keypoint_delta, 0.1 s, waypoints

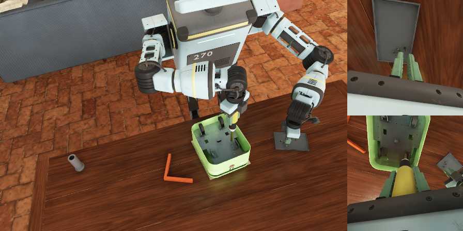R 129 819 637, 0 100 0, 73 0 68, 36. L 387 1042 663, 0 100 0, -25 0 -97, 11. Base. Camera 1862, -10 77 63, 99 13 0

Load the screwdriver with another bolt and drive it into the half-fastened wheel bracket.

R501513500510501508495501494 L503512501507499500495499502 B500500500
